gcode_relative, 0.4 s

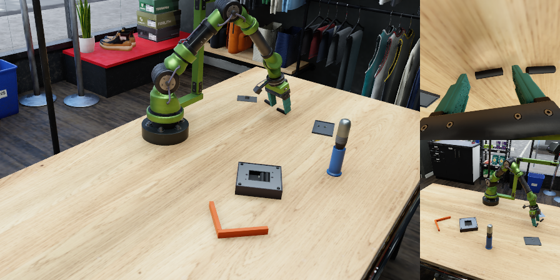R 219 460 32, 10 35 -93, -96 27 0, 72. Camera 931 -1024 732, -51 72 -48, 80 60 5

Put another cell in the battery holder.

G91 G1 X1.9 Y3.2 Z-8.1 A1.5 B-0.5 C0.0 S71.5
